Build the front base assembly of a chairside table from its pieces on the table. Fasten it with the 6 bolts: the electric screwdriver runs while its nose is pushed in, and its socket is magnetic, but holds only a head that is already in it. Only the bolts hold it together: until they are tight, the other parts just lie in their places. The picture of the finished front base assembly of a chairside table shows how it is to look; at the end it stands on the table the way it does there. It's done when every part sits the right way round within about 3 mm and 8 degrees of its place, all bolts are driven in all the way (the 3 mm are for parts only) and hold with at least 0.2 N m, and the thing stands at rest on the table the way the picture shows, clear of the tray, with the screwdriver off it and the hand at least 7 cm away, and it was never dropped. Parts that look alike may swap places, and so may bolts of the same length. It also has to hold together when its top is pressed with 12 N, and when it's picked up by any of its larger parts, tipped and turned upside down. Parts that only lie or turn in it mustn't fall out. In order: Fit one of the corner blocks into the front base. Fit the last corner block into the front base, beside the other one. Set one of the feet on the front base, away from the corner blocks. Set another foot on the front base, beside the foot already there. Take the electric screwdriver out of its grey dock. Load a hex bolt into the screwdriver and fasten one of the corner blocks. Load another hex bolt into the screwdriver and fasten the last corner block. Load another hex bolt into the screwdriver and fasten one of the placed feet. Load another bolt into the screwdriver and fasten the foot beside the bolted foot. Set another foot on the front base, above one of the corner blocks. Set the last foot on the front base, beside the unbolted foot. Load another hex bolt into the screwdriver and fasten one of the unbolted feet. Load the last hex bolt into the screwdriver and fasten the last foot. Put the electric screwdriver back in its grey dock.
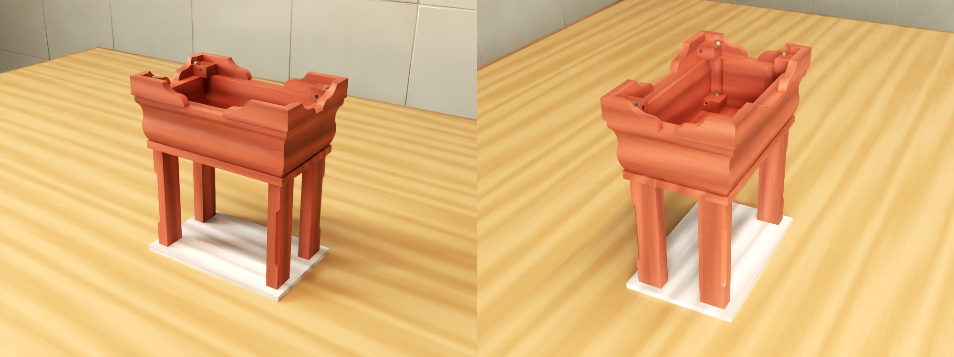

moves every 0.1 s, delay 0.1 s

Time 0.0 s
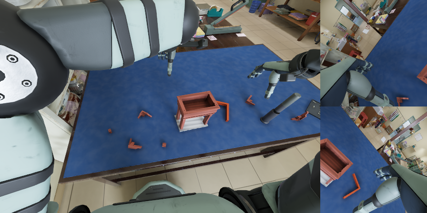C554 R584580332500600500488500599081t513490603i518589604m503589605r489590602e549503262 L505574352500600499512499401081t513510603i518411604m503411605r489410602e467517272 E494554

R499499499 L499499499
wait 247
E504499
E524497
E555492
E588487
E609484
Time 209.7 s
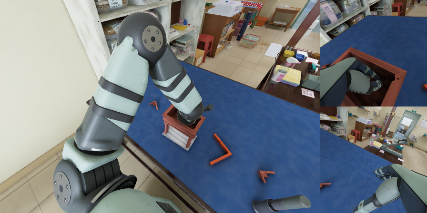C548 R671591244460586531562500578081t513490603i518589604m503589605r489590602e610544191 L537630343553585500541475412000t513469604i514453605m505463562r492466556e489525313 E539548

L496495502488491494500
L496496502487491494500
L496497502486490494500
L497497502486490493500
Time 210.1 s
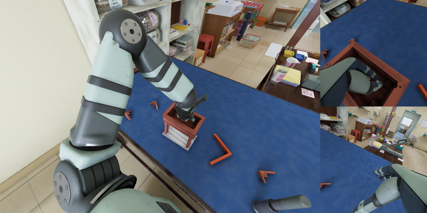C548 R671591244460586531562500578081t513490603i518589604m503589605r489590602e610544191 L537628344561579493549454426000t513469604i514453605m505463562r492466556e480525318 E539548

L497496502487490493500
L496496502487490494500
L496496502487490494500
L496497502488491494500
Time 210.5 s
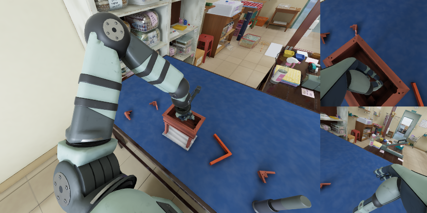C548 R671591244460586531562500578081t513490603i518589604m503589605r489590602e610544191 L536626344570570488554436445000t513469604i514453605m505463562r492466556e470527323 E539548

L496498502491493495500
L497498501493495497500
L498499500495497498500
L499499500
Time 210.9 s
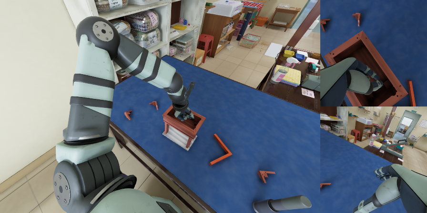C548 R671591244460586531562500578081t513490603i518589604m503589605r489590602e610544191 L536625345576564486554426460000t513469604i514453605m505463562r492466556e464530325 E539548

hold
hold
hold
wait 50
L499500500502501500500
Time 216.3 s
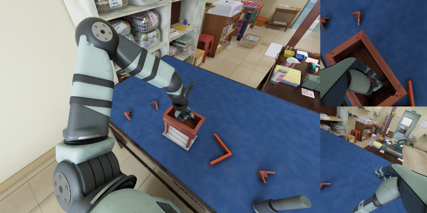C548 R671591244460586531562500578081t513490603i518589604m503589605r489590602e610544191 L535625345576563486554426461000t513469604i514453605m505463562r492466556e463530326 E539548

L499501499504503501500
L499502498506505503500
L500502498509507505500
L501502498512508506500
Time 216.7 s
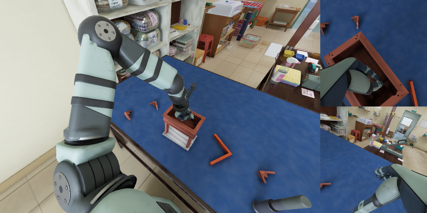C548 R671591244460586531562500578081t513490603i518589604m503589605r489590602e610544191 L536626345573567487554431453000t513469604i514453605m505463562r492466556e465529325 E539548

L502502498513509506500
L501502497513510506500
L501502497513510506500
L501502498512509505500
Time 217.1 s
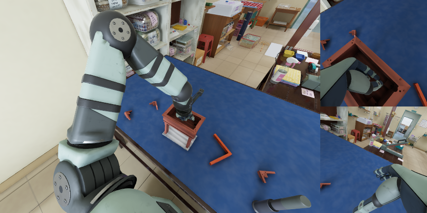C548 R671591244460586531562500578081t513490603i518589604m503589605r489590602e610544191 L536628344565576490552447433000t513469604i514453605m505463562r492466556e474526321 E539548

L501503498511509505500
L500503498511508505500
L500502498511507505500
L501502498510507504500
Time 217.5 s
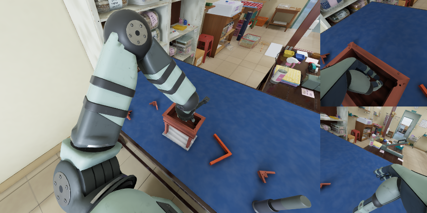C548 R671591244460586531562500578081t513490603i518589604m503589605r489590602e610544191 L537629343557582496546464419000t513469604i514453605m505463562r492466556e482525317 E539548

L500502498509506504500
L499502498508506504500
L500501498507505503500
L500500499506505503500
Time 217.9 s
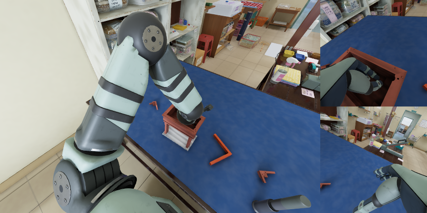C548 R671591244460586531562500578081t513490603i518589604m503589605r489590602e610544191 L537630343551586502539478410000t513469604i514453605m505463562r492466556e489525313 E539548

L500500499506505503500
L499501498505504502500
L500502498505503502500
L501504498
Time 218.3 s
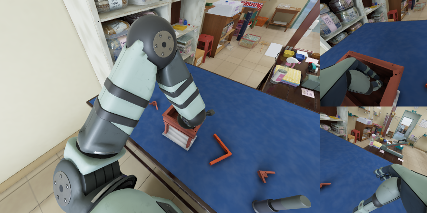C548 R671591244460586531562500578081t513490603i518589604m503589605r489590602e610544191 L538631343548587506534488407000t513469604i514453605m505463562r492466556e494526311 E539548

L502507497501501500500
L502507498
L501506499
hold
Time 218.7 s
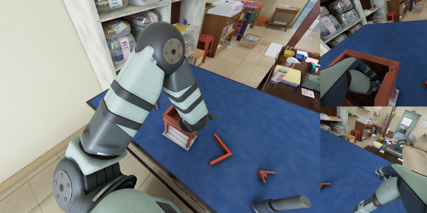C548 R671591244460586531562500578081t513490603i518589604m503589605r489590602e610544191 L539633342548588507532490406000t513469604i514453605m505463562r492466556e498528310 E539548

L499501499
hold
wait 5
L499499500
L499499501
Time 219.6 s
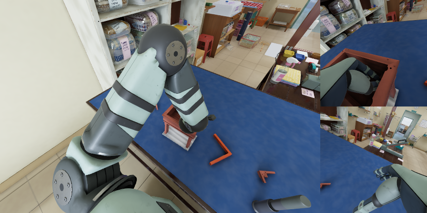C548 R671591244460586531562500578081t513490603i518589604m503589605r489590602e610544191 L539634341548588507532490406000t513469604i514453605m505463562r492466556e499529310 E539548

hold
L499500500
L500500500
hold
L499499501
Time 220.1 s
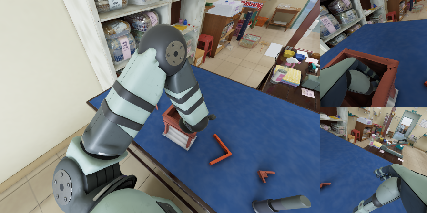C548 R671591244460586531562500578081t513490603i518589604m503589605r489590602e610544191 L540634342548588507532490406000t513469604i514453605m505463562r492466556e499529310 E539548

L499499501
hold
hold
L500500501
hold
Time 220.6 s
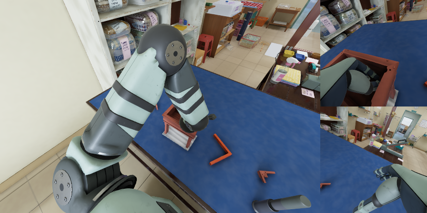C548 R671591244460586531562500578081t513490603i518589604m503589605r489590602e610544191 L540634342548588507532490406000t513469604i514453605m505463562r492466556e499529310 E539548

Lt500499500
hold
hold
hold
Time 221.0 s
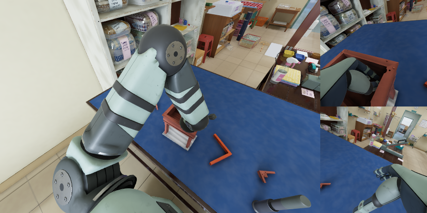C548 R671591244460586531562500578081t513490603i518589604m503589605r489590602e610544192 L540634342548588507532490406000t512469604i514453605m505463562r492466556e499529310 E539548

hold
Lt501499500
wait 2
L498499500
L496497499
L494494499
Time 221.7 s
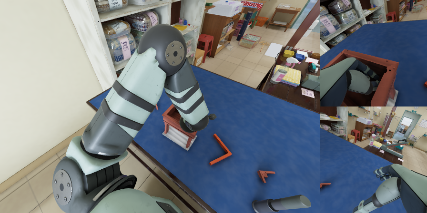C548 R671591244460586531562500578081t513490603i518589604m503589605r489590602e610544192 L540634342548588507532490406000t512469605i514453605m505463562r492466556e499529310 E539548

L493491500499499499500
L493490501497498499500
L495493502495496498500
L497496502493494496500
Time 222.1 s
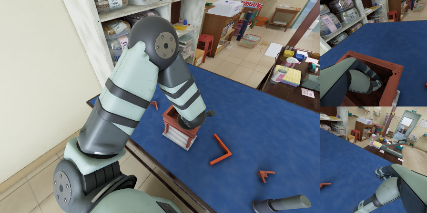C548 R671591244460586531562500578081t513490603i518589604m503589605r489590602e610544192 L538630343549587505534486407000t513468604i514453605m505463562r492466556e495526310 E539548

L497497502491493495500
L497497502490492495500
L496497502488492495500
L496496502487491494500
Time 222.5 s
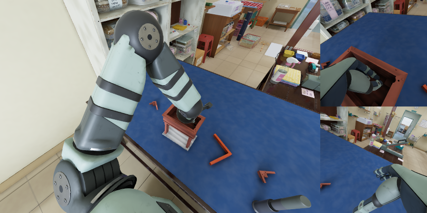C548 R671591244460586531562500578081t513490603i518589604m503589605r489590602e610544191 L537629343555584499543471415000t513468604i514453605m505463562r492466556e488525314 E539548

L496496503487490494500
L496497503487490494500
L497497502487490493500
L497496502487490493500
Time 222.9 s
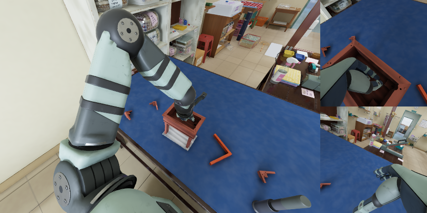C548 R671591244460586531562500578081t513490603i518589604m503589605r489590602e610544191 L536628344563577492551451430000t513468604i514453605m505463562r492466556e478525319 E539548

L496496502486490494500
L496496502487491494500
L496497502488492494500
L497497502490492495500
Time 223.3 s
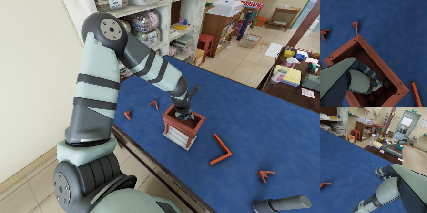C548 R671591244460586531562500578081t513490603i518589604m503589605r489590602e610544191 L536626345572568487554433449000t513468604i514453605m505463562r492466556e469528323 E539548

L498498501493494496500
L498499500495496497500
hold
hold
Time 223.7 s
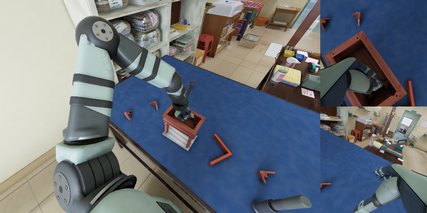C548 R671591244460586531562500578081t513490603i518589604m503589605r489590602e610544191 L535625345577563487554426461000t513468604i514453605m505463562r492466556e463530325 E539548

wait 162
Rm500498500
Ri498500500m500483498r500489501
Ri496500500m500460486r500467495
Ri496500500m501453466r501449473
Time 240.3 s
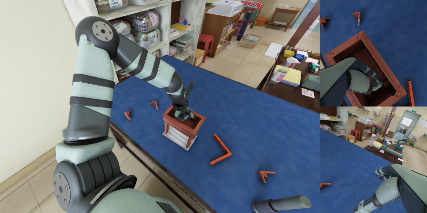C548 R671591244460586531562500578081t513490603i517589604m503584605r489587603e610544191 L535625345576563487554426461000t513468604i514453605m505463562r492466556e463530325 E539548

Ri497500500m502467462r502457459
Rm502487473r502480461
Rr501496478
Rm500500496
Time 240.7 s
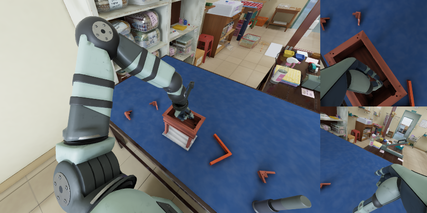C548 R671591244460586531562500578061t513490603i513589604m505537567r491534564e610544191 L535625345576563487554426461000t513468604i514453605m505463562r492466556e463530325 E539548

hold
Rr500500499
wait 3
L498499500
L497495501
L495490503
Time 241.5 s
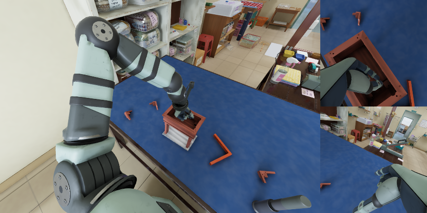C548 R671591244460586531562500578061t513489603i513589604m505537563r492534556e610544191 L535625345576563487554426461000t513468604i514453605m505463562r492466556e463530325 E539548

L491484506
L487479510
L483476514
L480474517
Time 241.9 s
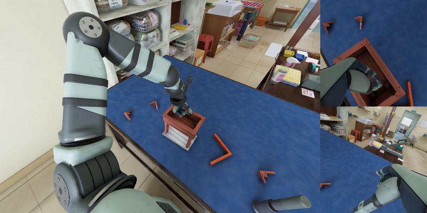C548 R671591244460586531562500578061t513489603i513589604m505537563r492534556e610544191 L532619348576563487554426461000t513468604i514453605m505463562r492466556e458527323 E539548

L476473521
L473473524
L471475526
L469477528
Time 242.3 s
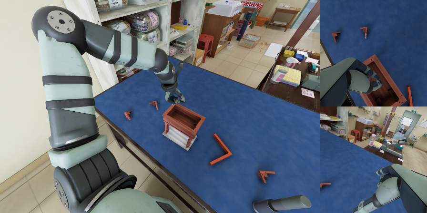C548 R671591244460586531562500578061t513489603i513589604m505537563r492534556e610544191 L522607357577563487554426461000t513468604i514453605m505463562r492466556e448524319 E539548

L468479529
L467480529
L468481529
L468481529
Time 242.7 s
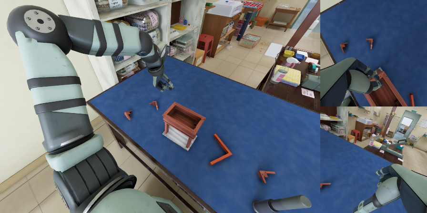C548 R671591244460586531562500578061t513489603i513589604m505537563r492534556e611544191 L509597369577563486554425461000t513468604i514453605m505463562r492466556e441524316 E539548

L467482529
L467483528
L467483529
L467483530
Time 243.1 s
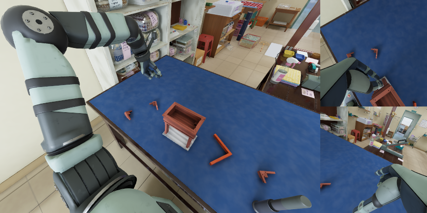C548 R671591244460586531562500578061t513489603i513589604m505537563r492534556e611544191 L495589382577563486554425461000t513468604i514453605m505463562r492466556e440524316 E539548

L466484530
L466486529
L470487526
L475488522
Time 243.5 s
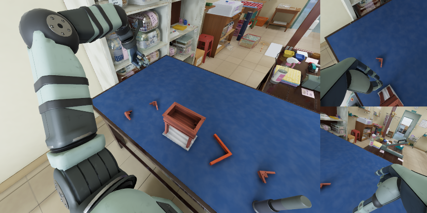C548 R671591244461586531562500578061t513489603i513589604m505537563r492534556e611544191 L480582395577563486554425461000t513468604i514453605m505463562r492466556e444526319 E539548

L482491516
L488494510
L493496504
hold
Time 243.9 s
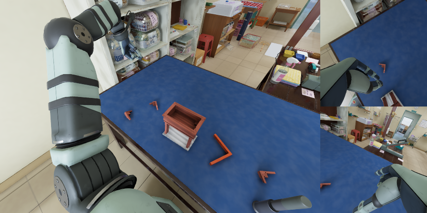C548 R671591244461586531562500578061t513489603i513589604m505537563r492534556e611544191 L472578403577563486554425461000t513468604i514453605m505463562r492466556e448530324 E539548

hold
hold
hold
hold
B500500506
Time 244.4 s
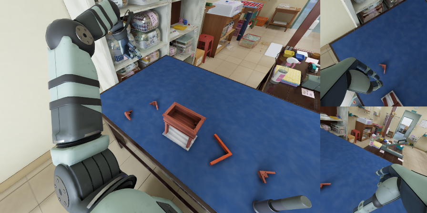C548 R671591244461586531562500578061t513489603i513589604m505537563r492534556e611544191 L471578403577563487554425461000t513468604i514453605m505463562r492466556e448531324 E539548

B500501520
B500501536
B500501549
B500502559
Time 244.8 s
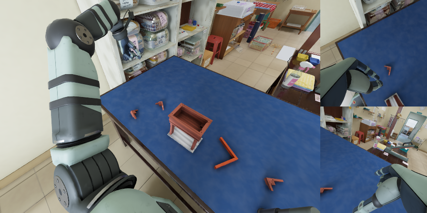C548 R671591244460586531562500578061t513489603i513589604m505537563r492534556e610544189 L471578403577563487554426461000t513468604i514453605m505463562r492466556e450531326 E539548

L498500500 B500502565
B500502568
B500502566
B500502560
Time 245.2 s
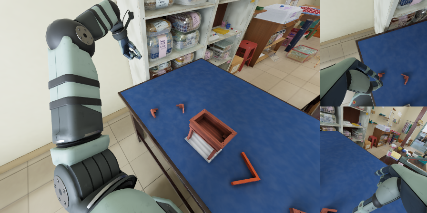C548 R671591244460586531562501578061t513489603i513589604m505537563r492534556e610544188 L471578403577563487554425461000t513468604i514453605m505463562r492466556e451531325 E539548

B500501550
B500501537
B500501522
hold
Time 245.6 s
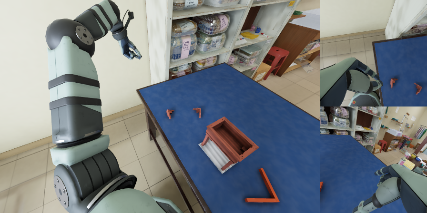C548 R671590244461587531562501578061t513489603i513589604m505537563r492534556e611544190 L471578403577562487554425461000t513468604i514453605m505463562r492466556e449531325 E539548

hold
hold
hold
hold
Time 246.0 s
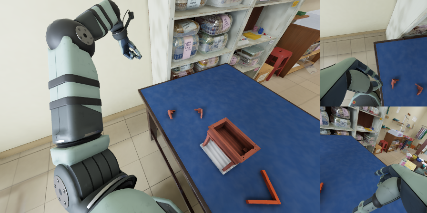C548 R671591244460586531562500578061t513489603i513589604m505537563r492534556e610544191 L471578403577563487554425461000t513468604i514453605m505463562r492466556e448531325 E539548

hold
hold
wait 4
E499500
E488500
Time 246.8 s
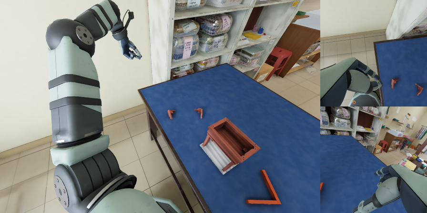C548 R671591244461586531562500578061t513489603i513589604m505537563r492534556e611544191 L471578403577563487554425461000t513468604i514453605m505463562r492466556e448531325 E539548

E465500
E435500
E404500
E377500
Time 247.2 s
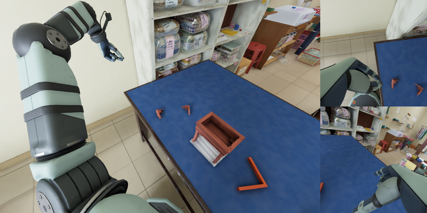C548 R667591274456586524548500588061t513489603i513589604m505537563r492534556e616544211 L441578396578563500560425471000t513468604i514453605m505463562r492466556e433531314 E529548

E358500
E346500
E343500
E349500
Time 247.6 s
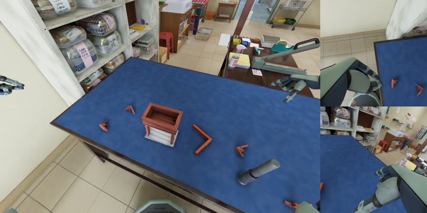C548 R611591362450586493488500599061t513489603i513589604m505537563r492534556e606544282 L357578331563563546566425511000t513468604i514453605m505463562r492466556e397531259 E494548

E365500
E388500
E417500
E450500
